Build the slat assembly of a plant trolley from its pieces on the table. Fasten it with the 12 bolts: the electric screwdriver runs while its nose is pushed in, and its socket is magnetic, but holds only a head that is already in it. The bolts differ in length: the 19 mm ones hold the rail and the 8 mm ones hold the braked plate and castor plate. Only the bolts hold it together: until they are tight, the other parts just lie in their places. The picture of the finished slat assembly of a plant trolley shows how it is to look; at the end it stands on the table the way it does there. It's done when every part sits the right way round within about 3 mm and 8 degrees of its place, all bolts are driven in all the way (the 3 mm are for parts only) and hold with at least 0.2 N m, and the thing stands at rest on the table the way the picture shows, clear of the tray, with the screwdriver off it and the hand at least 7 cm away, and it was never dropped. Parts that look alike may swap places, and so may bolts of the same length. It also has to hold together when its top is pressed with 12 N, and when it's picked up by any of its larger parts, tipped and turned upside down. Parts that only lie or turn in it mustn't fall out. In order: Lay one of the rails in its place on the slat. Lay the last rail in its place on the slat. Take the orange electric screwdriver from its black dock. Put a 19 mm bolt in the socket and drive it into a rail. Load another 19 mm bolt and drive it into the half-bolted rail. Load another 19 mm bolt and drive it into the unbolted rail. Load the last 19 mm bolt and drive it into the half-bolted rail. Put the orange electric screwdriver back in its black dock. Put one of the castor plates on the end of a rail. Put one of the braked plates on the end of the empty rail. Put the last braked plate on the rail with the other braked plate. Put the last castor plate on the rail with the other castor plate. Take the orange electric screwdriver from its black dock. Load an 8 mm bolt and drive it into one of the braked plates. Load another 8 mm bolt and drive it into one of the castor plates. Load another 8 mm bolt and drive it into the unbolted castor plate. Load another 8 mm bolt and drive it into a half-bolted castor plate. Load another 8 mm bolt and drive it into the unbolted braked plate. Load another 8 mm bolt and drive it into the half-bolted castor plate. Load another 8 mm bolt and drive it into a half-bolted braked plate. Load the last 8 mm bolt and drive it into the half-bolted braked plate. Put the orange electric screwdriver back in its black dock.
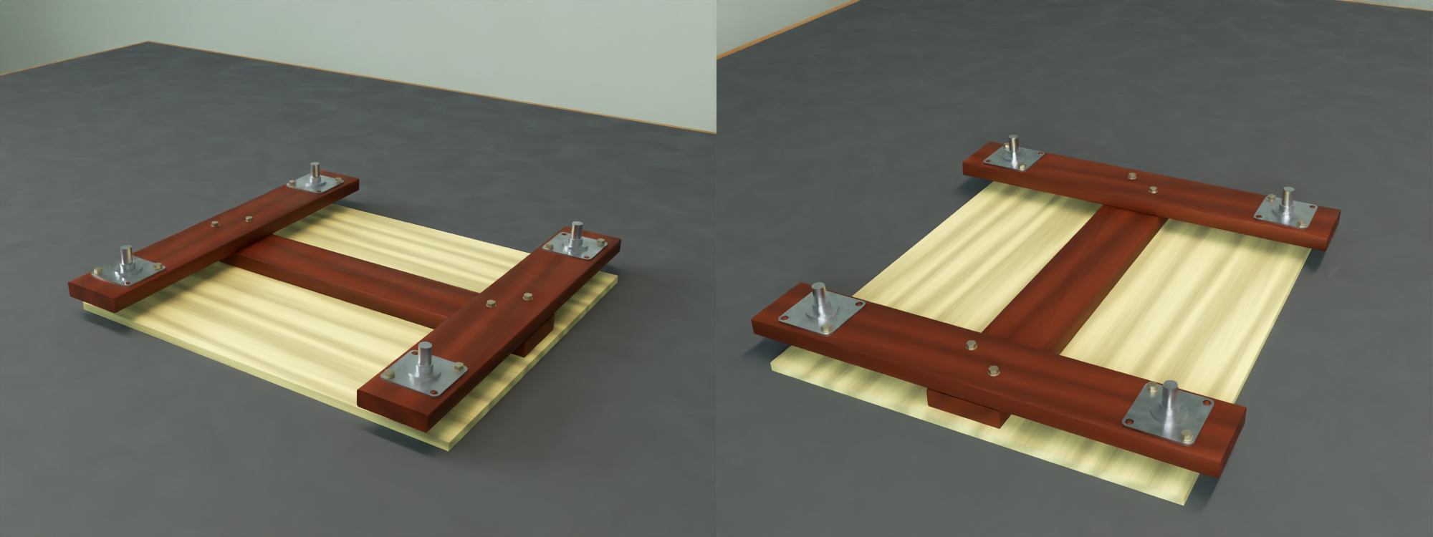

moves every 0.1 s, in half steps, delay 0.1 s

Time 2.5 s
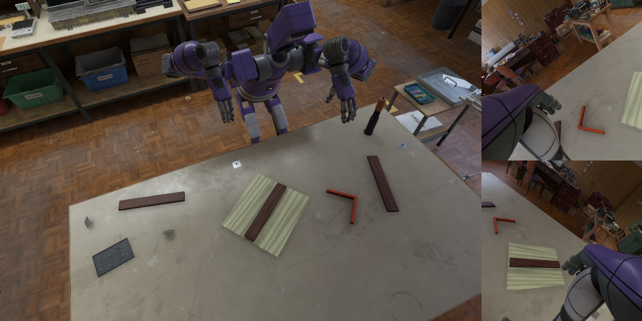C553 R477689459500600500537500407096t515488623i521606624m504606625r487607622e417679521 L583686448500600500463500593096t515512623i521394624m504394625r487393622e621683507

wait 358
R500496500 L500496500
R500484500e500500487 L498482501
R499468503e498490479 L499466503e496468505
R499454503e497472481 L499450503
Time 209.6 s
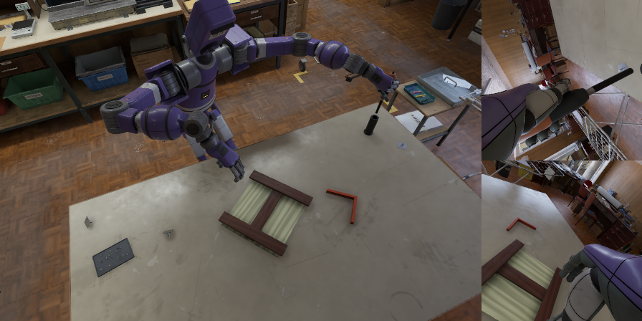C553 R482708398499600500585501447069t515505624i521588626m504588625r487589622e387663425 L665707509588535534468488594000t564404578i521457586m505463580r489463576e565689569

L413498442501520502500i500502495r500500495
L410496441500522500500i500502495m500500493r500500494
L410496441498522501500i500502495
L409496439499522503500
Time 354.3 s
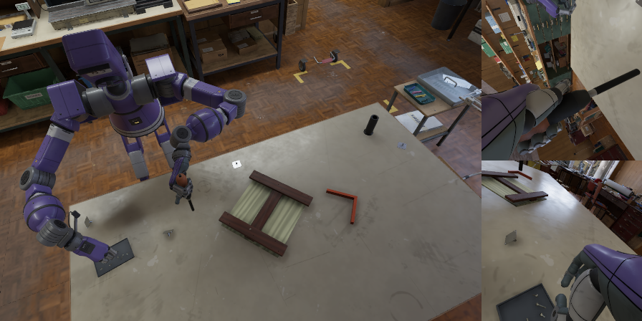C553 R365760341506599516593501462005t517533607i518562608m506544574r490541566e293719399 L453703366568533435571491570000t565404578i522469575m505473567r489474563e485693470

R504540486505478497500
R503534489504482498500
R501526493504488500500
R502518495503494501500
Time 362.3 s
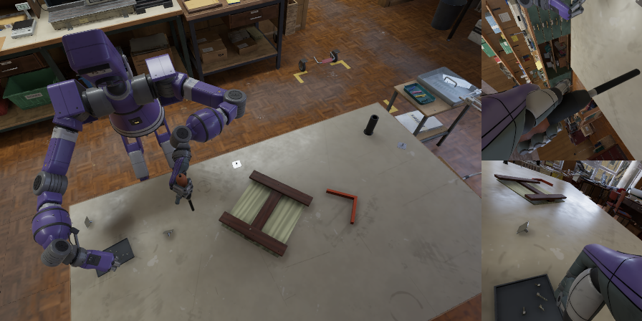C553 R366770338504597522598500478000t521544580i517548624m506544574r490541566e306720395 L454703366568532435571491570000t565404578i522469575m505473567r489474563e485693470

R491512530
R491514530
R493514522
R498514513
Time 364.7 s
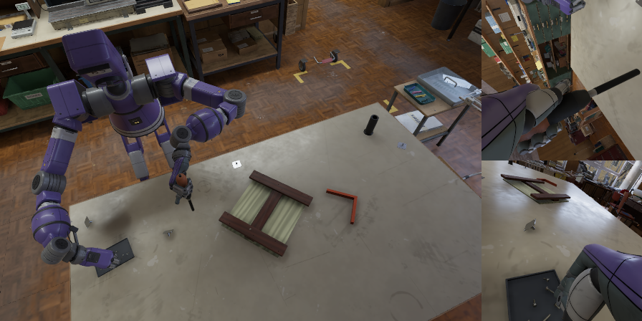C553 R364772341504597522598500481000t521544580i517548624m506544574r490541566e304722396 L453703366568532435571491570000t565404578i522469575m505473567r489474563e485693470

R511490483
R506494490498496501500
hold
R500500500500500500500
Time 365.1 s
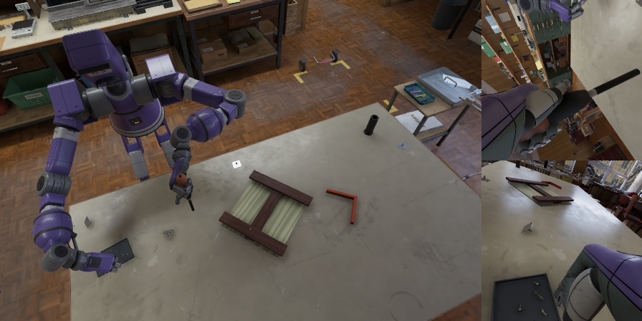C553 R366770337502597522599501487000t521544580i517548624m506544574r490541566e312718393 L454703366568532435571491570000t565404578i522469575m505473567r489474563e485693470

R500500500
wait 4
Rt500500504i499505502
Rt499496522i498521504
Rt496476541i497541503
Rt495452538i499545500
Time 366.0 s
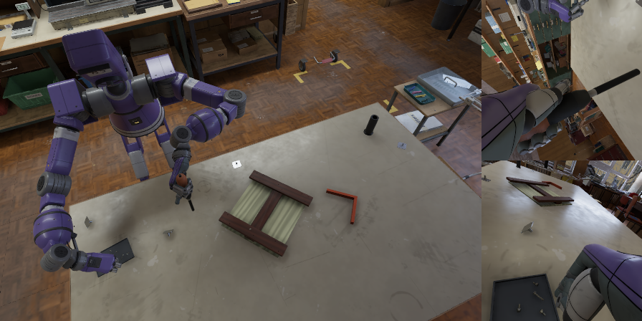C553 R366770336502597522599501487000t521544587i516553626m506544574r490541566e313718393 L453703366568532435571491570000t565404578i522469575m505473567r489474563e485693470

Rt495449520i500540495
Rt498469504
Rt499486498
Rt500494499
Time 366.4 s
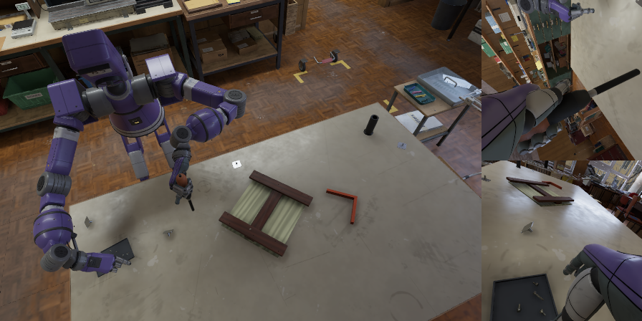C553 R366770336502597522599501487064t515494624i515601625m506544574r490541566e313718393 L453703366568532435571491570000t565404578i522469575m505473567r489474563e485693470

hold
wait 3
Rt500509502i500495501
Rt500515502i500490501
Rt500515499i500489500
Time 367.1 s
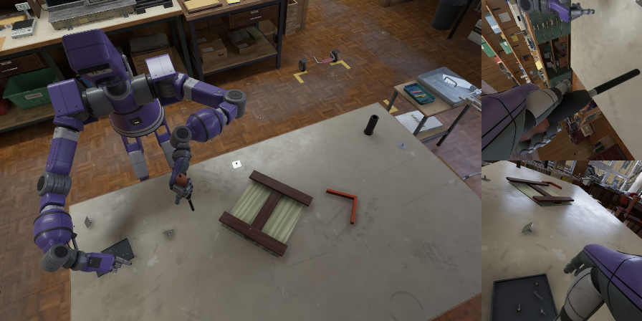C553 R366770336502597522599501487068t515489623i515601625m506544574r490541566e313718393 L453703366568532435571491570000t565404578i522469575m505473567r489474563e485693470

Rt500511496i500494499
Rt500509490i500493491
Rt500511484i500489483
Rt501509486i501489483
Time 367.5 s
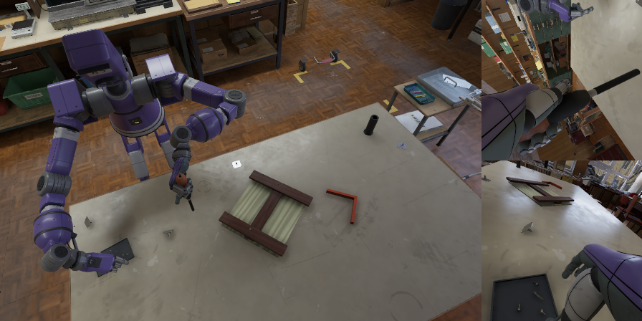C553 R366770336502597522599501487044t516507620i515588624m506544574r490541566e313718393 L453703366568532435571491570000t565404578i522469575m505473567r489474563e485693470

Rt501511491i501491490
Rt501511497i501490497
Rt501511499i501489500
Rt501509500i502488500
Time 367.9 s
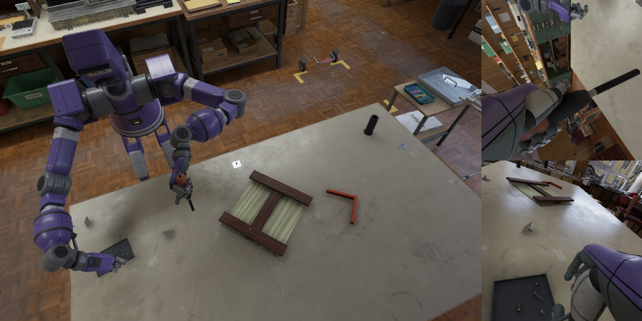C553 R366770336502597522599501487023t517521607i516574608m506544574r490541566e313718393 L453703366568532435571491570000t565404578i522469575m505473567r489474563e485693470

Ri501495500
Rt500503500i500495500
Rt500503500i500499500
Rt499496499i500496499
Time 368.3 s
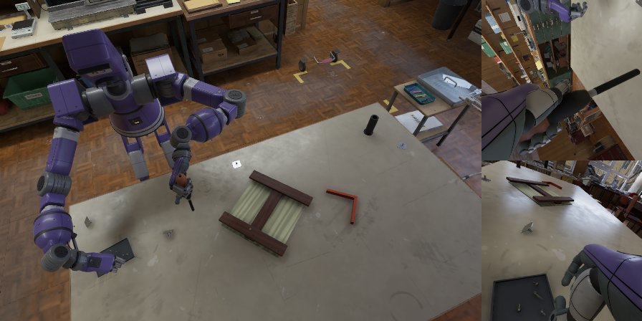C553 R366770336502597522599501487009t518530607i518564608m506544574r490541566e313718393 L453703366568532435571491570000t565404578i522469575m505473567r489474563e485693470

Rt500500498i501494497m500500497r500500497
Rt500503497i501492496
Rm500500497r500500497
Rt500504499i500497499m500500497r500500497
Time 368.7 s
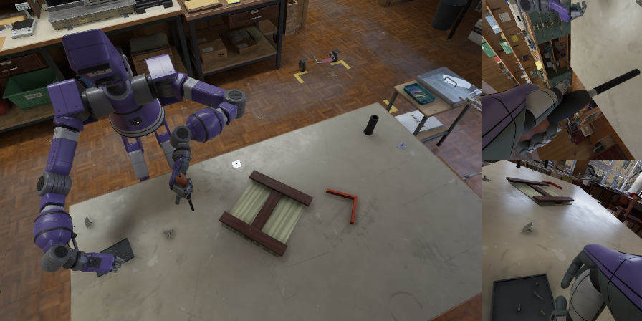C553 R366770336502597522599501487005t517530605i519557606m507544571r490541563e313718393 L453703366568532435571491570000t565404578i522469575m505473567r489474563e485693470

Rt500500501i499506503m500500502r500500503
Rt500499502m500500502
Rt500499502
Rm500500502
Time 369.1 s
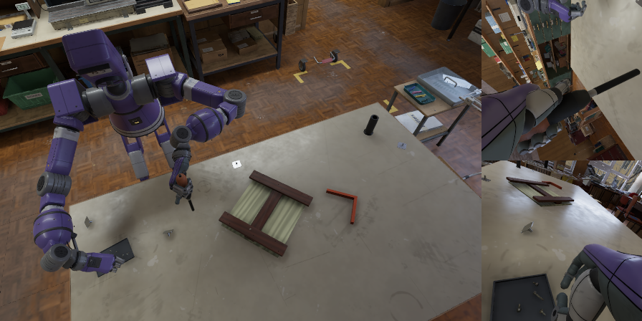C553 R366770336502597522599501487003t517533605i518559607m507544572r490540564e313718393 L453703366568532435571491570000t565404578i522469575m505473567r489474563e485693470

hold
Rm500500502
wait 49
R499502503t500501500i500499500
R499508507t500503499i500497499m500500499r500500499
R500516513t501505498i501495498m500500497r500500497
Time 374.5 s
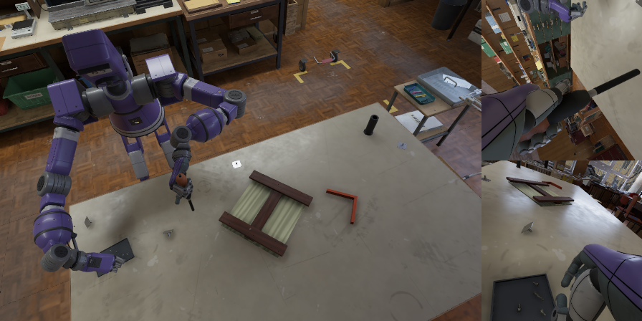C553 R366770337502597522599501488005t517533606i518561608m507544574r490541566e312718393 L453703366568532435571491570000t565404578i522469575m505473567r489474563e485693470

R502526526t501506497i501494497
R502532530t500503499i500497499m500500497r500500497e471522518
R501532527t500504499i500497499m500500497r500500497
R500526518i500498500m500500497
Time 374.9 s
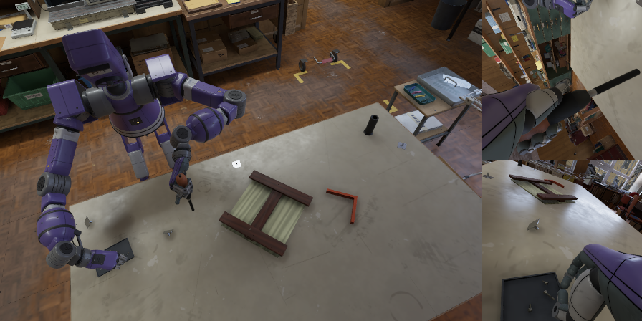C553 R367774340502597522599501487000t518538604i519556605m507543571r490541563e308722395 L453703366568533435571491570000t565404578i522469575m505473567r489474563e485693470

R503520510t499496502i499503502m499500500r500500499
R502516504m499501504r500500505
R500510500
R500506500t500499501i500501501m500500502
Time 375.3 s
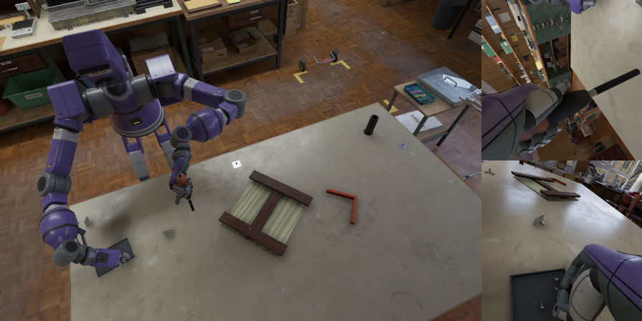C553 R367780344502597522599501487000t518538605i519556606m506543569r490541561e307724397 L453703366568532435571491570000t565404578i522469575m505473567r489474563e485693470

Rm500500502
hold
Rm500500502
hold
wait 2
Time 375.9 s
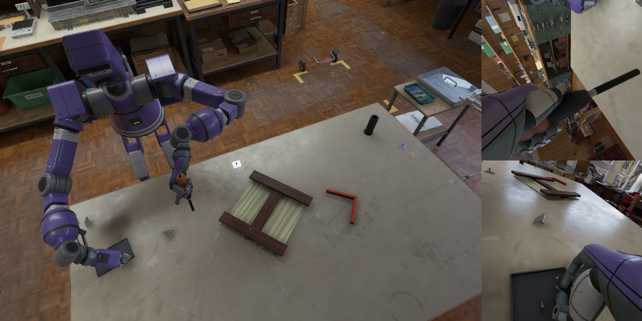C553 R367781344502597522599501488000t517536606i519558608m506544574r490541566e308724397 L453703366568532435571491570000t565404578i522469575m505473567r489474563e485693470

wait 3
R500502500
hold
R500502500
R500504500
hold
R501502502
R500502504i499500500
hold
R499502503
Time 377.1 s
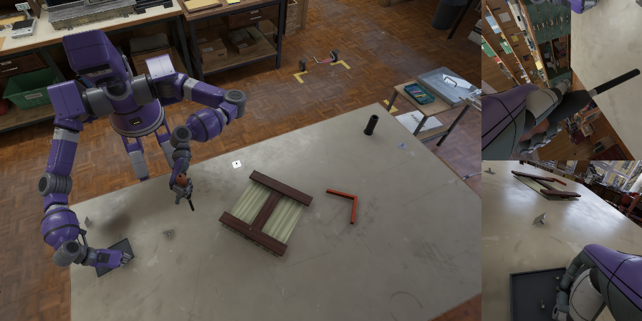C553 R367781344502597522599500488000t517536606i519558608m506544574r490541566e307725397 L453703366568532435571491570000t565404578i522469575m505473567r489474563e485693470

R501502502
Rt500502500i500497500
Rt500504500i500495500
hold
R500502500t500503500i500495500
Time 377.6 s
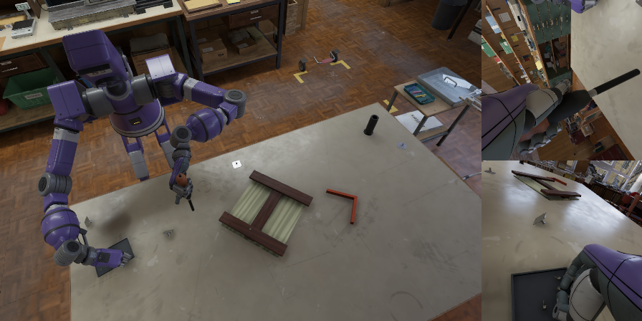C553 R367781344502597522599501488000t517538606i519556608m506544574r490541566e307725397 L453703366568532435571491570000t565404578i522469575m505473567r489474563e485693470

Rt500503500
Rt500499500i500499500
Rt501502498i501498498m500500498r500500499
R498504501i501497498m500500497r500500497
